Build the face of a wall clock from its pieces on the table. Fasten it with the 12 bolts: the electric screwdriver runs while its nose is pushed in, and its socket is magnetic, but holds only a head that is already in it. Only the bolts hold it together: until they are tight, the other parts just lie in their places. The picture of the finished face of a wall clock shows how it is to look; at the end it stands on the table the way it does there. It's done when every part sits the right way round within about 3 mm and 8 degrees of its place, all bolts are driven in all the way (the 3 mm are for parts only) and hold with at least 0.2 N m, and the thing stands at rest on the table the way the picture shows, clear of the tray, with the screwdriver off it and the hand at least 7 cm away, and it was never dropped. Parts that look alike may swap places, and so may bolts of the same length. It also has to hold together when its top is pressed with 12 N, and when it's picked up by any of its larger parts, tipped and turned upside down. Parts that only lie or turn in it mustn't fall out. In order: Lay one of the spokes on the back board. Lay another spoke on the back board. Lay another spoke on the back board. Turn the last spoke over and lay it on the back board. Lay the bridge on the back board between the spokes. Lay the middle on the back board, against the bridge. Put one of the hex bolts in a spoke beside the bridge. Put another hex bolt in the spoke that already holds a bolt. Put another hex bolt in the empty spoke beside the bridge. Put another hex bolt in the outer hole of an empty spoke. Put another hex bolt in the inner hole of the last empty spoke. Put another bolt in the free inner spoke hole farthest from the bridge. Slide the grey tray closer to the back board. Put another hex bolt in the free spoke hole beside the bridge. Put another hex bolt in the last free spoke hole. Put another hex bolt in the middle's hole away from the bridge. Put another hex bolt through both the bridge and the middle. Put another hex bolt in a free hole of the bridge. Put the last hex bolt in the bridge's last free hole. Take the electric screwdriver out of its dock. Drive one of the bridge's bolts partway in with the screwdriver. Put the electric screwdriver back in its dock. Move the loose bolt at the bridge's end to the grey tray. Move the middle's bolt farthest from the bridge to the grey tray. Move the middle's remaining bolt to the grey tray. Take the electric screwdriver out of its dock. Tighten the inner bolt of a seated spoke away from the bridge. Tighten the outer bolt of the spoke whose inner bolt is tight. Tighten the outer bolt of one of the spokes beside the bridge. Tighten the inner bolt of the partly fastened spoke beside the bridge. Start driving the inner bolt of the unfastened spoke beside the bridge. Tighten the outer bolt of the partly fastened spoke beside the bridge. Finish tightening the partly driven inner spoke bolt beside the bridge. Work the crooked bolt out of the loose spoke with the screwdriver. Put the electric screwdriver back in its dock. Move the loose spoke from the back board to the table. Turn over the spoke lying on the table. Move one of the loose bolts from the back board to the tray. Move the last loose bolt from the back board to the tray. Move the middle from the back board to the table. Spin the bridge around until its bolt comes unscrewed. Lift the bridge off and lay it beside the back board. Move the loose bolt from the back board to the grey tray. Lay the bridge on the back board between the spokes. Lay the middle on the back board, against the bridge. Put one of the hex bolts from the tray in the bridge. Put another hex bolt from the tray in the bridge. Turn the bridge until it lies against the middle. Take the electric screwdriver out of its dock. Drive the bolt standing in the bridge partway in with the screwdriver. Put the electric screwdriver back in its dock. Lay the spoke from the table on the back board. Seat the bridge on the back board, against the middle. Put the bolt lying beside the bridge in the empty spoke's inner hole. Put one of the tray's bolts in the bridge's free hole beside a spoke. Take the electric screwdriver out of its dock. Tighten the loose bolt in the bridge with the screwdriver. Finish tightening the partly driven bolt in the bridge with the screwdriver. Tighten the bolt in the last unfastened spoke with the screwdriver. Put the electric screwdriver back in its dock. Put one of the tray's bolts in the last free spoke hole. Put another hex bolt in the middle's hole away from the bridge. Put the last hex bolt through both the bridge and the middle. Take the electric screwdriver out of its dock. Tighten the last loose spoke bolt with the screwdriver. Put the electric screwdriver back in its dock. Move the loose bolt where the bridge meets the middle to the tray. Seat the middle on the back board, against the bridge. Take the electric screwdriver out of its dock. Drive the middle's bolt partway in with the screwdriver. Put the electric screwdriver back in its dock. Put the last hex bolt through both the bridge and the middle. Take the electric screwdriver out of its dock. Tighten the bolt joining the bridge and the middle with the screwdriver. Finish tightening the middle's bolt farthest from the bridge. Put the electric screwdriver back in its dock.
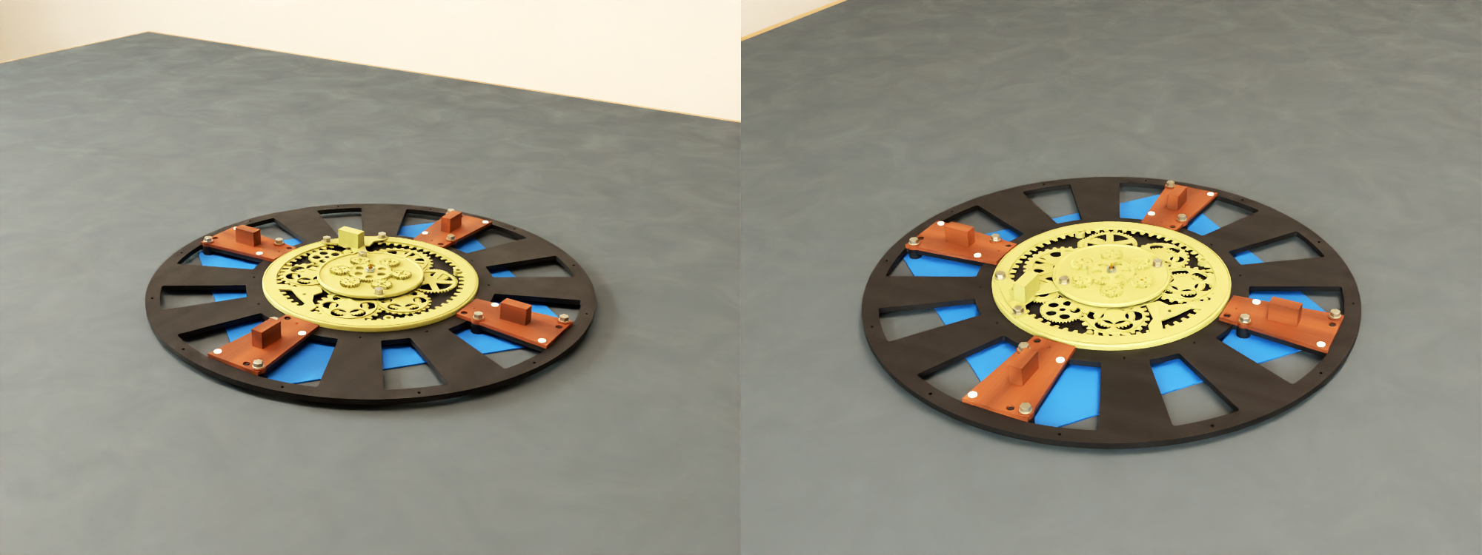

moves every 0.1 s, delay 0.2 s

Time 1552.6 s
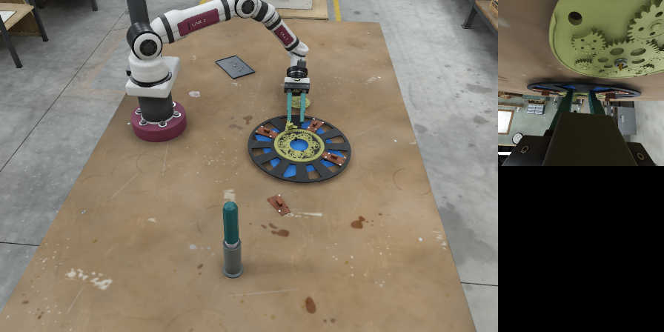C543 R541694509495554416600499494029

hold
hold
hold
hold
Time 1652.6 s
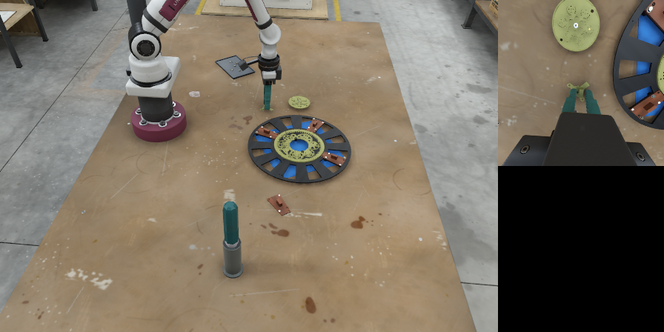C543 R518695532502600499508499400011

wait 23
R500498500
R500492500
R501485498500501500500
R504478492500504501500
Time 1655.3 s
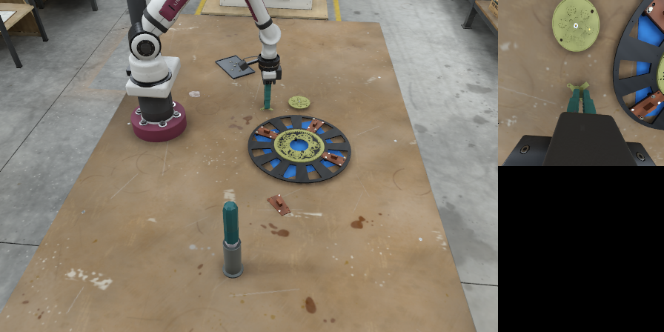C543 R518695532502600499508499400007

R508477482500508501500
R515484468500515500500
R521492457499521500500
R524497450499524500500
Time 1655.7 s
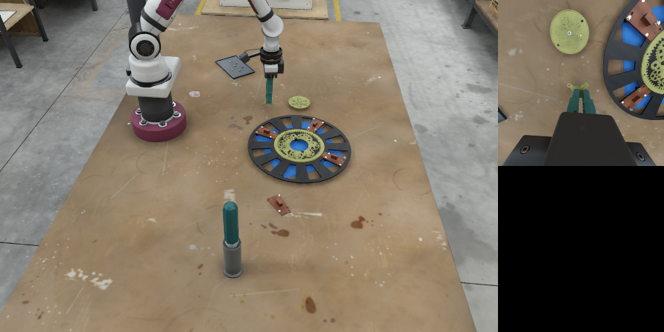C543 R520687528501600499503499400007

R525498448498524500500
R524500449498524500500
R521504454498522499500
R515510467499516499500
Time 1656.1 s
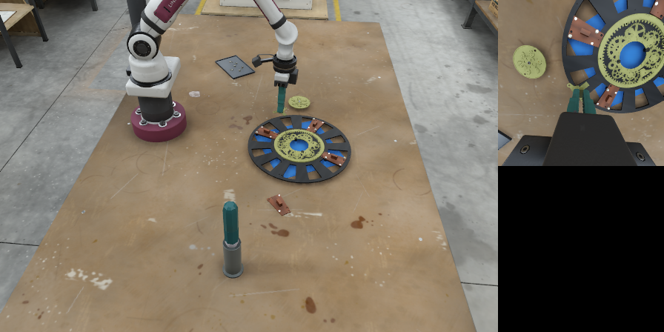C543 R528685512500600500475500403007

R510514481499509499500
R505514492
R502512497
hold
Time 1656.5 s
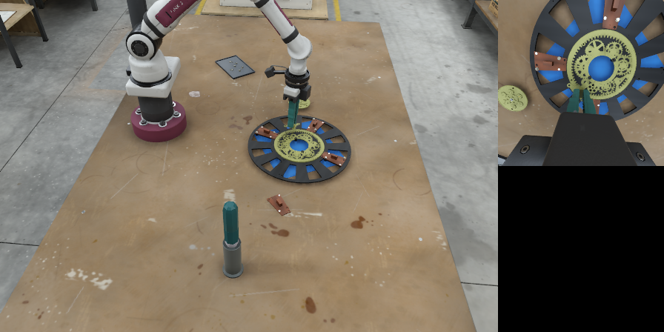C543 R536688495500600499450499414007

R500502500500501500500
hold
R500500500500500500500
hold
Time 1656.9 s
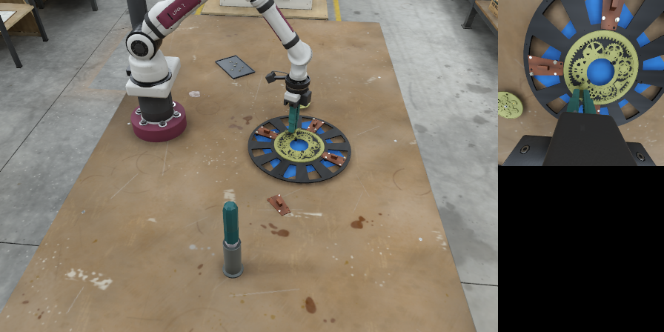C543 R536691495501600498449499414007

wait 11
R500502501
R500504501501501499500
R500505501
hold
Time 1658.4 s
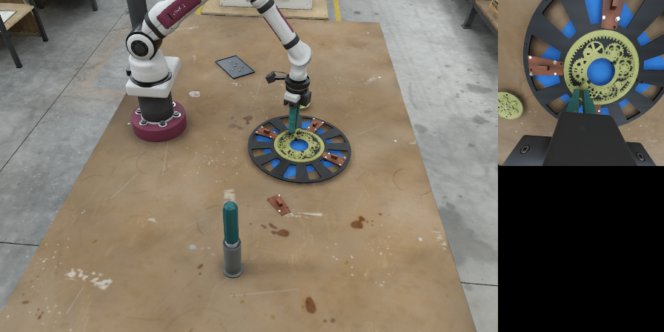C543 R536692495501600498449499414007

hold
hold
hold
hold
hold
hold
hold
R500501500
R500502500
R500503500
hold
hold
R500504500
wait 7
R500502500
R500500500500499500500
R500499500
hold
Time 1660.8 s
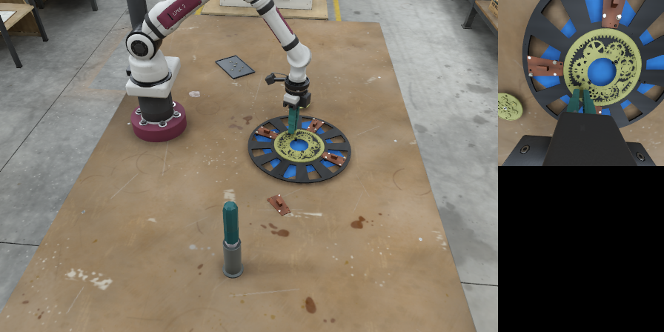C543 R536692495501600499448500415007

hold
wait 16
R500501500
R500502500
R500503500
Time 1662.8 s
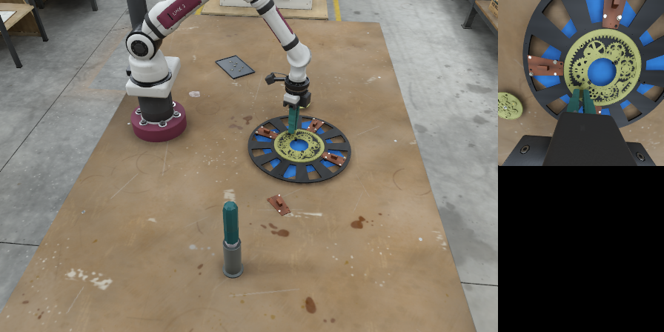C543 R536692495501600499449500414007

hold
hold
R500503500
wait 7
R500501499499500501500
R500499499
hold
hold
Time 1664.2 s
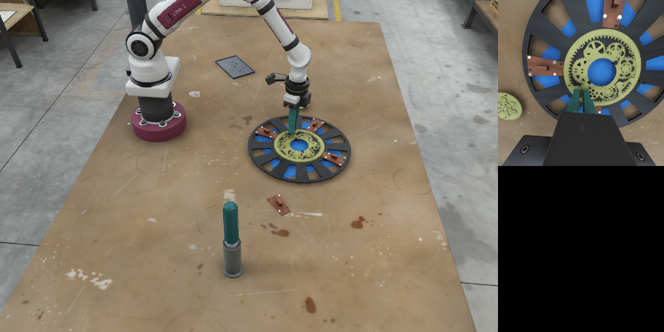C543 R536692495501600498449499414007

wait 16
R500500500500501499500
R500500501499501498500
hold
hold
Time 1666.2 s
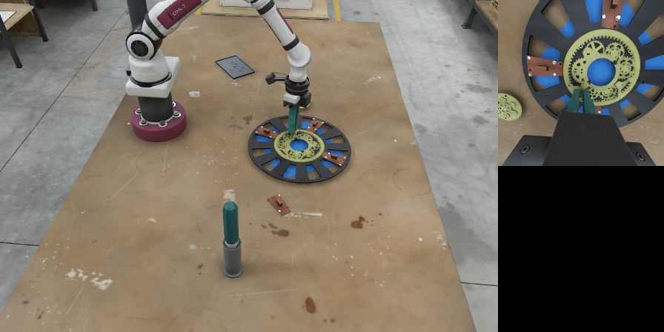C543 R536692495501600498448499415007

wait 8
R500502500
hold
R500503500
hold
hold
hold
hold
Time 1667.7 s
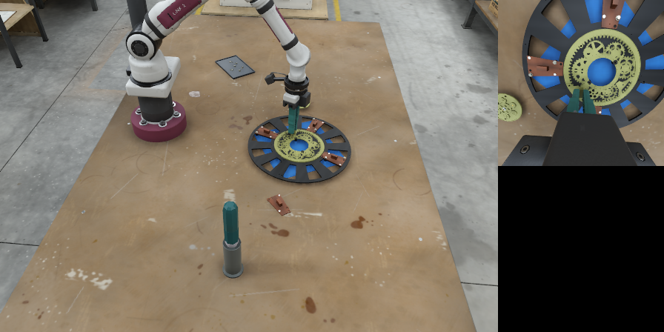C543 R536692495502600497448499415007

hold
hold
hold
hold
hold
R500502500
R500499500501500500500
hold
R500499500
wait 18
R500501500
R500502500
R500502500
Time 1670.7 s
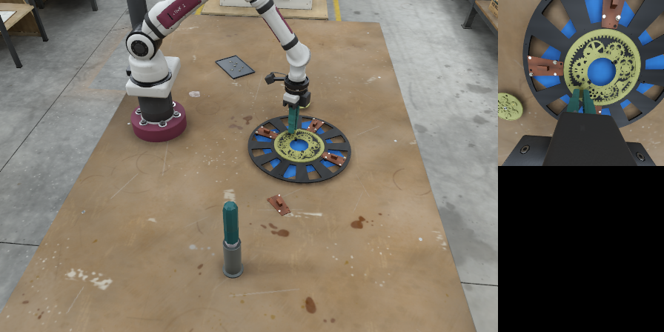C543 R536692495502600498448499415007

R500502500
R500503500
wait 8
R500501500500499501500
R500499500
hold
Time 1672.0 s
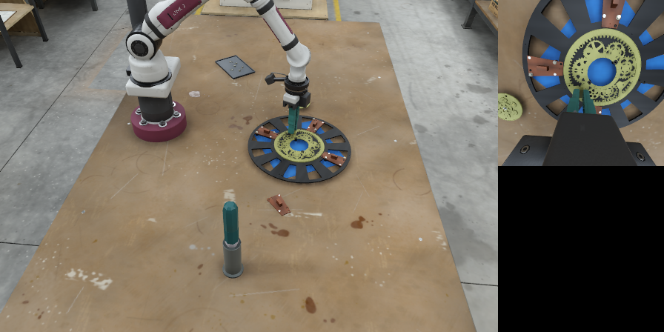C543 R536692495502600498448499415007

R501499500
hold
hold
hold
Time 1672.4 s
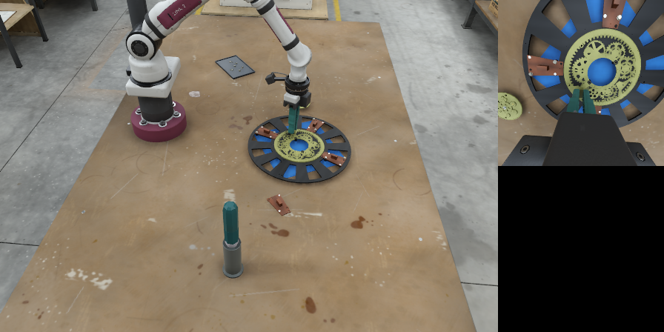C543 R536692495501600498449499414007

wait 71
R499500500
hold
hold
hold
hold
hold
hold
hold
hold
hold
hold
R500501500
hold
R500501500
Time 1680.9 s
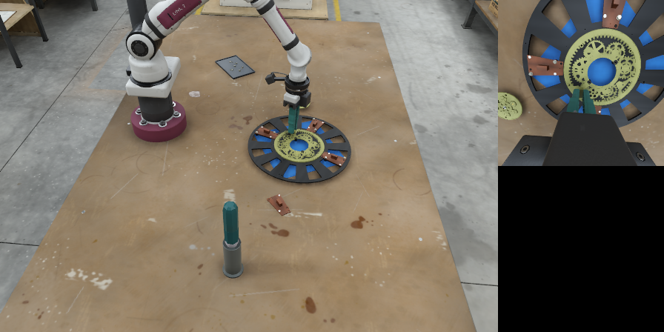C543 R536692495501600498449499414007

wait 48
R500500500500500500515
R500500500500500500510
hold
hold
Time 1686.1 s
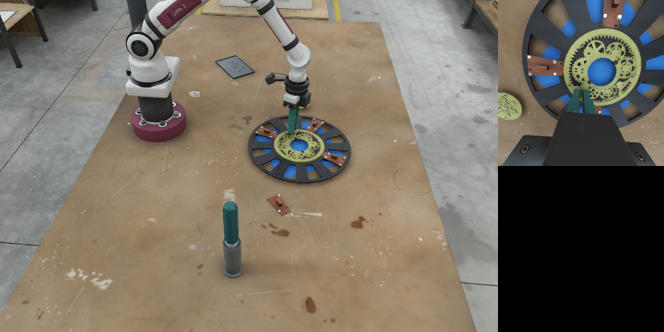C543 R536692495501600498449499414007

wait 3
R500499500
R500496500
R502491499
R505485497
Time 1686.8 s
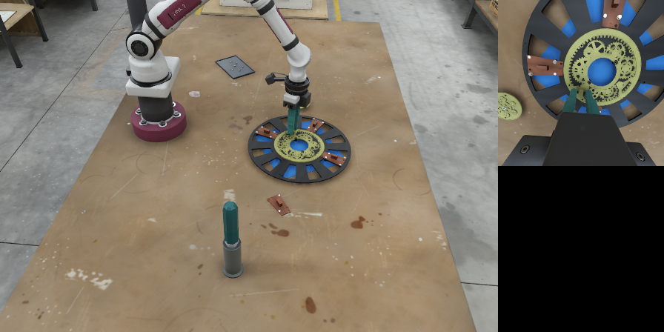C543 R536692495501600498449499414017

R511482494
R517482491
R518485491
R513490494
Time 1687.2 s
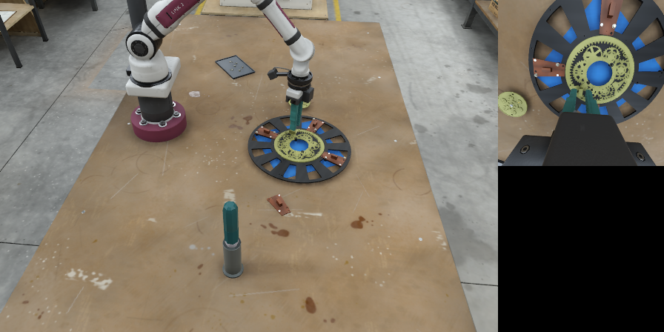C543 R538687494501600498449499414017

R508495497
hold
R501500499
hold
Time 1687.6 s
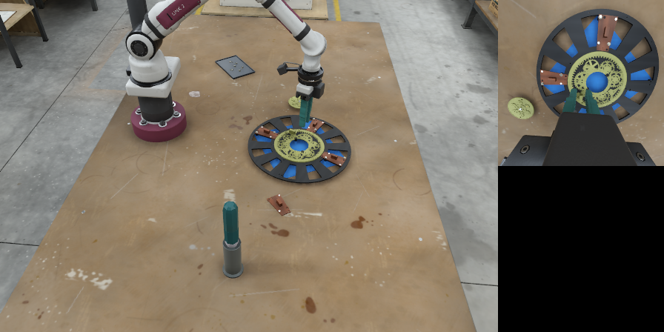C543 R544682491501600498449499414017

hold
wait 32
R500500504500500500505
R501501511500501500500
R501502521500503500518
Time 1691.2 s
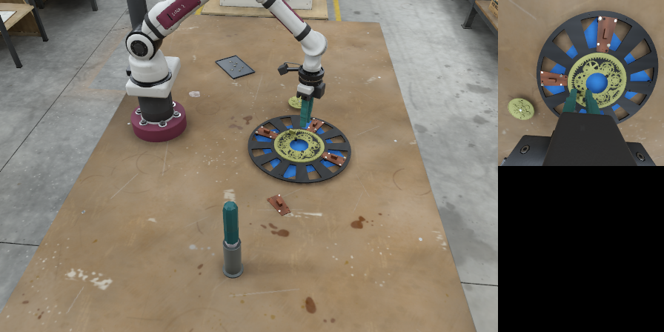C543 R544682491501600498449499414017

R502503534500504500500
R502502544500505500514
R502502549501505500500
R502502550501505500514
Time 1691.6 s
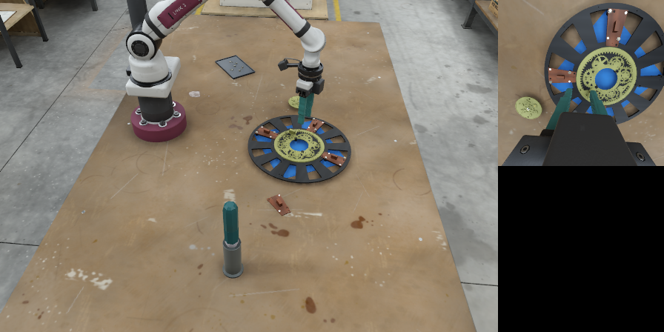C543 R545683499501600498445499416035

R502503550501506500500
R502503550501506500513
R501502548501505500500
R500502540501504500505
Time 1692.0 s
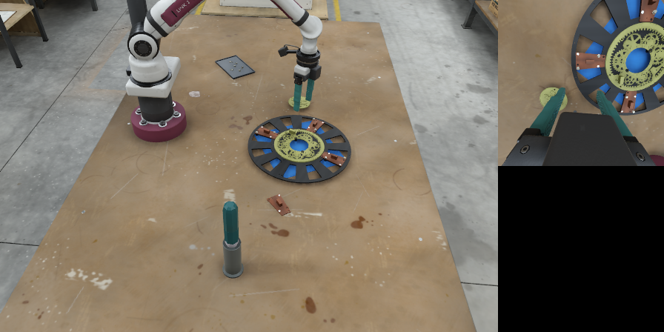C543 R545684520501600497439498421062

R502502529501503500500
R502502517501502500500
R501501508
hold
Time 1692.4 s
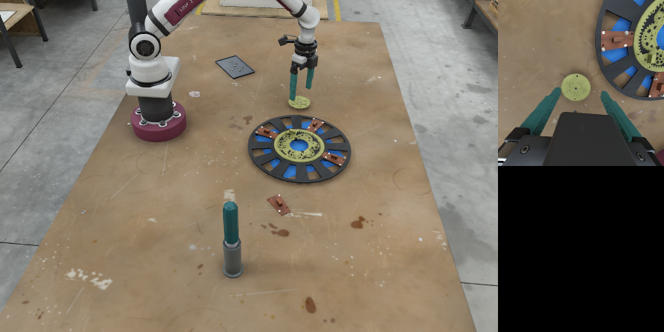C543 R545685535500600497434498425080

hold
hold
hold
hold
hold
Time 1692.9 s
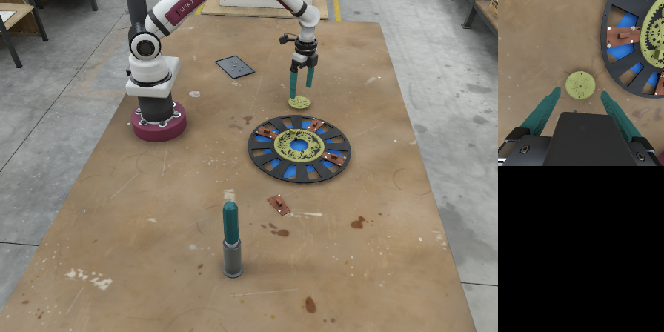C543 R546685538500600498434499425080

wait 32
R500504500
R500512501500501499500
R500519501
R499522501
R499520501
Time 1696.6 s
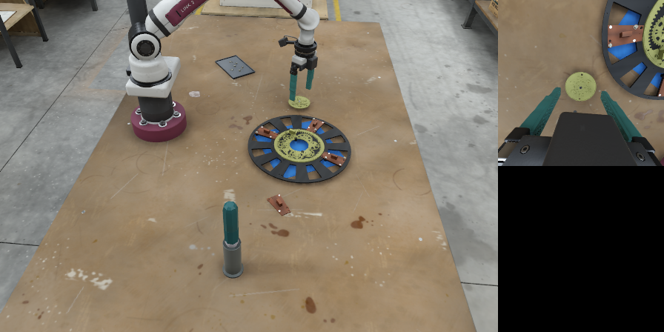C543 R546687539501600498433499426080

R500515500
R500509500
R500505500
R500504500
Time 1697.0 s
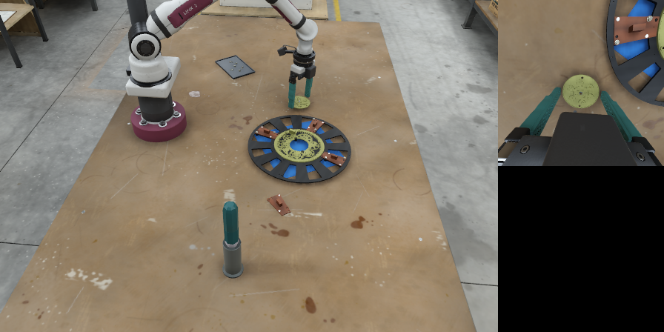C543 R545696539501600498433499426080

R500503500
R500502500
R500502500
hold
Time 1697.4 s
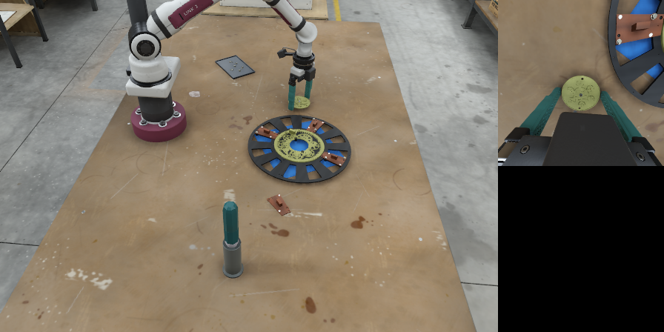C543 R545697539501600498433499426080

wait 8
R500499500
R500496500
R500495500
hold
R500499500500500500460
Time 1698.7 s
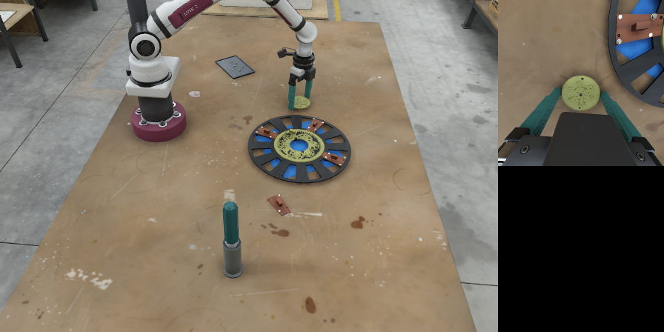C543 R545697539501600498433499426080

R500500500500500500460
R500500500500500500460
R500500500500500500490
R500499500500500500490
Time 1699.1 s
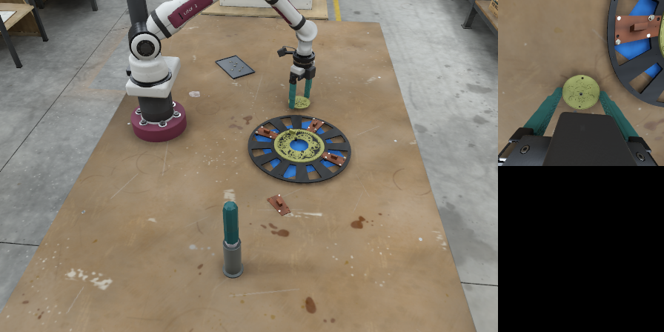C543 R545696539501600498433499426074

R500500500500500500490
R500500500
hold
hold
hold
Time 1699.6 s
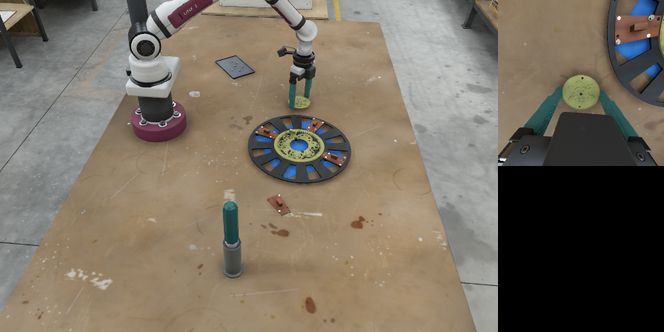C543 R545696539501600498433499426074

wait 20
R500499500
R500493499
R500485497
R499479491500503500500
R498476481500506501500
R496484465500511501500
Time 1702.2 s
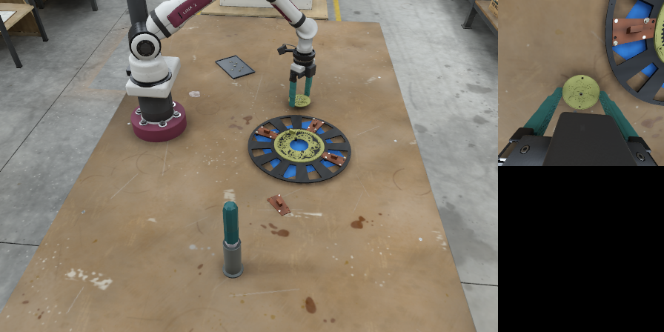C543 R545694539501600498433500426074

R494494451500514501500
R493499445500516500500
R494499443499517500500
R494500443499518501500
